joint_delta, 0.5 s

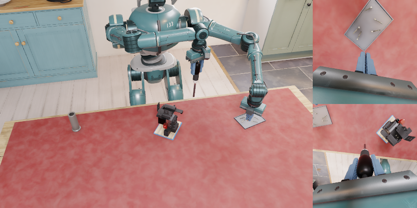R joints 106 -11 -86 78 -75 94 -109, 357 150 302, 0 1 -100, 34 -94 -1, 34. L joints 86 50 -105 68 91 -80 152, 521 405 83, -11 9 -99, 72 69 -2, 3. Torso joints 384. Base. Camera 1342 -214 1029, -73 12 -68, 17 99 -1

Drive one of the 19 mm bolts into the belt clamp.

R499501500501499500500466 L469680590769639775452503 T494
